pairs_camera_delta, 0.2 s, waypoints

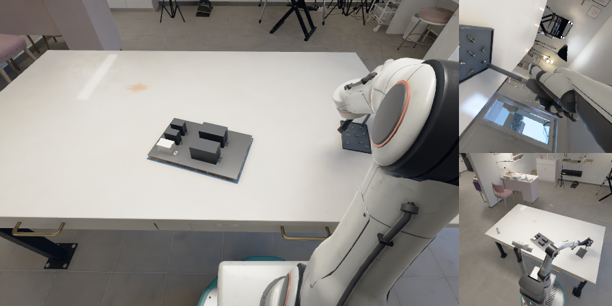R 566 -184 715, 97 18 17, 4 -79 62, 0, tips 92 136 113, 30 53 108, 8 47 85, -16 50 87, -40 54 71. Base. Head 0 50. Camera 592, 0 -64 -77

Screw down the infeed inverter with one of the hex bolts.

position x=+0 y=+1 z=+3 rotation rx=+0.0 ry=-0.3 rz=+0.3 thumb thumb_x=-1 thumb_y=+0 thumb_z=+1 index index_x=+1 index_y=+1 index_z=-4 middle middle_x=+0 middle_y=+1 middle_z=-4 ring ring_x=+0 ring_y=+2 ring_z=-3 little little_x=+0 little_y=+0 little_z=+0
